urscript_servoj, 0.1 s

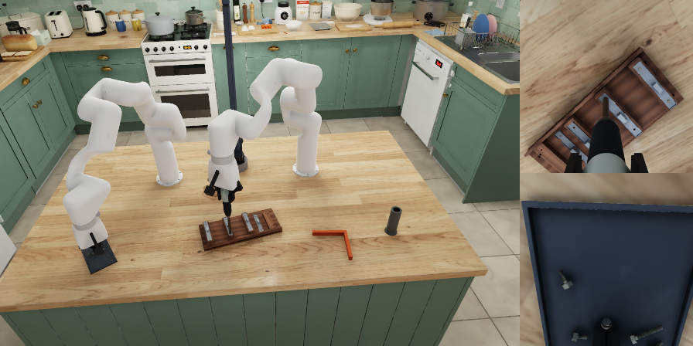R joints -8 25 -15 120 -2 41 -54, 501 -539 30, -13 -9 -99, 55 -83 0, 2. L joints 40 16 1 96 0 67 11, 486 -35 231, 1 -2 -100, -49 -87 1, 34. Camera 1444 44 1028, -80 4 -60, 7 100 -3
servoj([-0.1455, 0.4398, -0.2592, 2.0877, -0.0378, 0.7190, -0.9412]) # right
rq_move(249) # right
servoj([0.6907, 0.2879, 0.0189, 1.6705, -0.0017, 1.1655, 0.1980]) # left
rq_move(157) # left

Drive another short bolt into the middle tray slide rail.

servoj([-0.1427, 0.4186, -0.2621, 2.0840, -0.0428, 0.7437, -0.9398]) # right
rq_move(255) # right
servoj([0.6917, 0.2879, 0.0186, 1.6845, -0.0041, 1.1508, 0.1994]) # left
rq_move(255) # left
